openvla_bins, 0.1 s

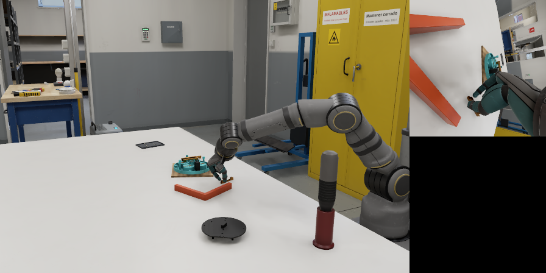R 57 142 1250, 33 81 48, -70 -14 71, 4, tips 13 27 104, 13 51 105, 6 37 62. Base. Camera 448, -1 -97 -23

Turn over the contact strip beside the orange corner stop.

128 128 128 128 127 128 15 128 128 128 128 128 128 128 128 128 128 128 128
